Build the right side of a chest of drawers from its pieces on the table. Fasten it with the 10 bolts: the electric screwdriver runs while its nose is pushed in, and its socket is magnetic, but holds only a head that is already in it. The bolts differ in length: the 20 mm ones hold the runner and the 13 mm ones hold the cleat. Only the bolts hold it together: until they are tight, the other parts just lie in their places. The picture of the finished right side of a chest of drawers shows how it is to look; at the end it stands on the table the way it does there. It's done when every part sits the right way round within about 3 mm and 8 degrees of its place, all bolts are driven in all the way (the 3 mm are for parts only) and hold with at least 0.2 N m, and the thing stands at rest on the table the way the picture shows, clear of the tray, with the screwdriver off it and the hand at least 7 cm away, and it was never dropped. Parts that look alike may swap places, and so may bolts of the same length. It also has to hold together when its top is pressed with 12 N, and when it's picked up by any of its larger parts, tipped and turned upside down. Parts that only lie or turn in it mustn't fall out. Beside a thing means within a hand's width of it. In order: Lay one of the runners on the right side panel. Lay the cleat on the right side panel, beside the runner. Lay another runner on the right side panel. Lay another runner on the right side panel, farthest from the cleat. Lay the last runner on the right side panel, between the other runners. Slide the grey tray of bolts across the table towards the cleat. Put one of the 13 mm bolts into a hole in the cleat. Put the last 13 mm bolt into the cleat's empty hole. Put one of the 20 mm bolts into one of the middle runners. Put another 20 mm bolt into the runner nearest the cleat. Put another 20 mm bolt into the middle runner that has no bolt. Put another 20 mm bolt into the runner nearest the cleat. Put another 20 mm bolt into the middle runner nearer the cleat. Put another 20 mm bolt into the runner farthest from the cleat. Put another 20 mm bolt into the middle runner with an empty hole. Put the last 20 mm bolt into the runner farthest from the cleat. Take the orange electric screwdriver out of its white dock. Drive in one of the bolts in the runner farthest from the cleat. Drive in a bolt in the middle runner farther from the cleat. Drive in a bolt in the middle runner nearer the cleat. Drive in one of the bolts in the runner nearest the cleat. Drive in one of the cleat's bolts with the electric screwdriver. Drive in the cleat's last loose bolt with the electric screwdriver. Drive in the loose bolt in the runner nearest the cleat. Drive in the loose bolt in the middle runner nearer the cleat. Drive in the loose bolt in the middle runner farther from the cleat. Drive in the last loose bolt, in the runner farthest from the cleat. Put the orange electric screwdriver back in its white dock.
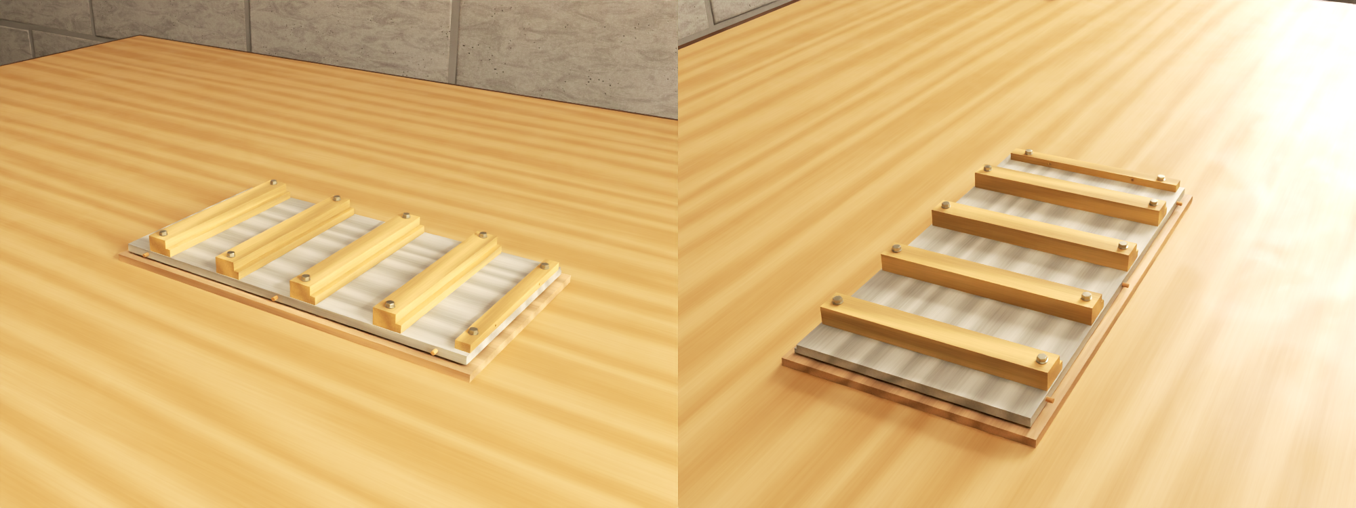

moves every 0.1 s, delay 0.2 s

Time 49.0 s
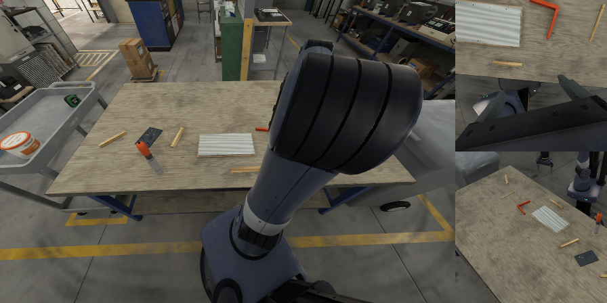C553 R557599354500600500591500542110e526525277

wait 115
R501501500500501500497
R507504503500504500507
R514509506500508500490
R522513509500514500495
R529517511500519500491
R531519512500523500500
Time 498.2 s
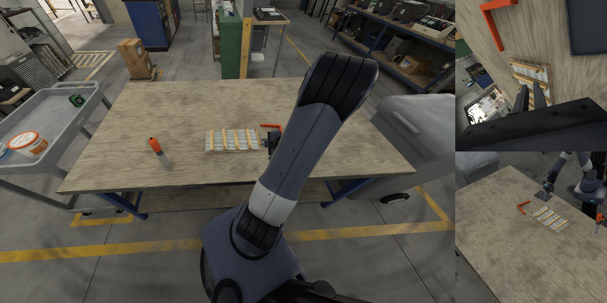C553 R545654379469567567503571430012e544538311

R513502485496523516500
R514502485497523516500
R515503485498524515500
R516503485498524515500
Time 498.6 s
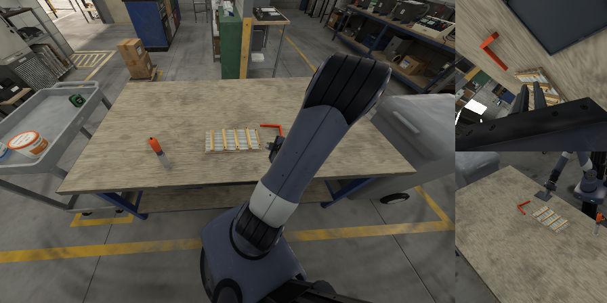C553 R551654374478565573462563432012e546537308

R516502484498523516500
R516502484498523515500
R517502484499524515503
R518503483499524515500
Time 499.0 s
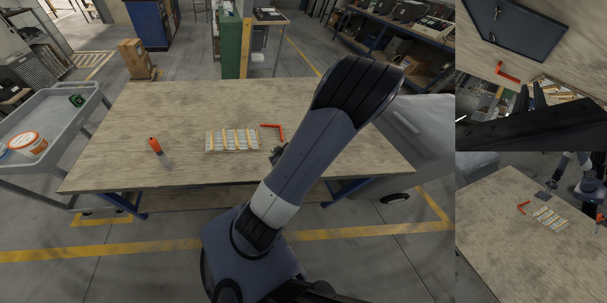C553 R558655367489563577428548450012e549537306

R519503483500524515496
R520503482500524515500
R520505481500524515500
R521506480501524514500
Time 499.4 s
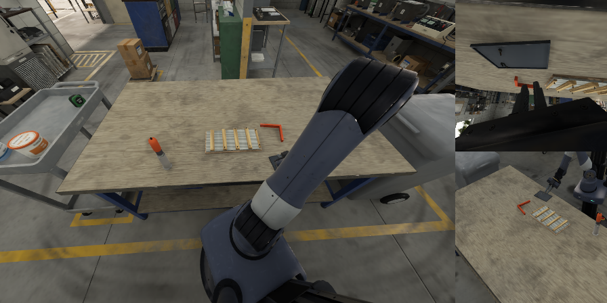C553 R566657359503563578406528481011e552537303

R522507479501523514500
R521510479501521512500
R519512481501518510500
R513514490501510505500
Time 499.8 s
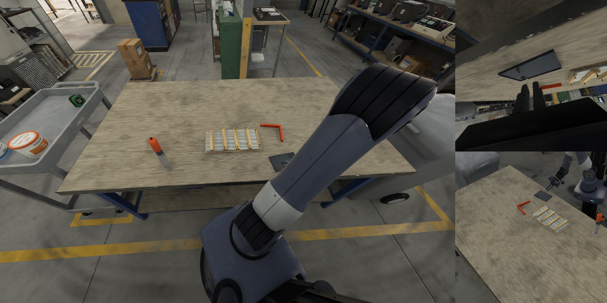C553 R576660350516564575401507516011e557538300

R505515499
R501511502500501500500
hold
hold
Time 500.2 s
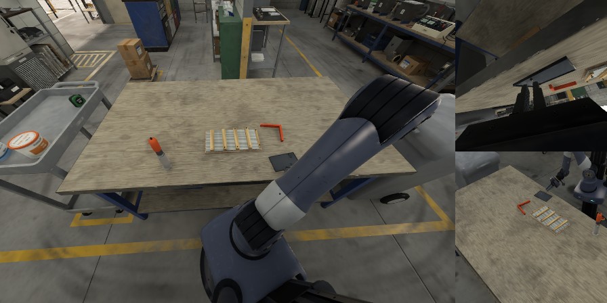C553 R580666347521564574404500528011e565543302

hold
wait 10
R500500502
R501502508500499500500
R503504513
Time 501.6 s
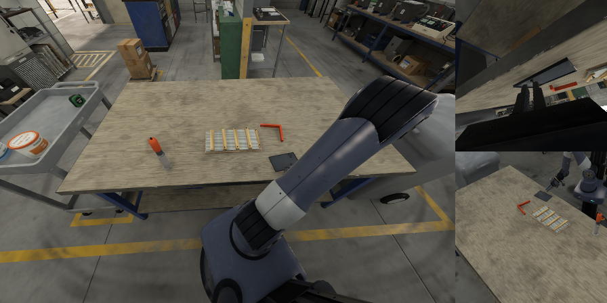C553 R580666347522564574404500529011e566544303

R503505515
R503505514
R502506511499500499500
R501506506
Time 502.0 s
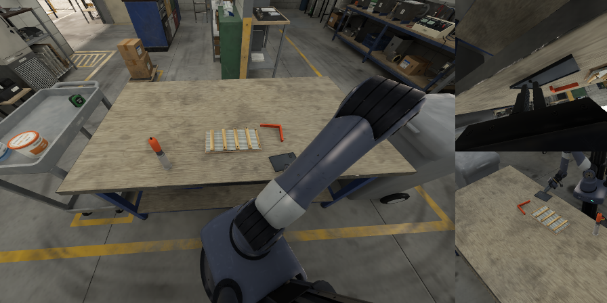C553 R581668352521564574404500528011e566546306

R500504503500500500500
R501503501
R500502500
R500502499500500500489
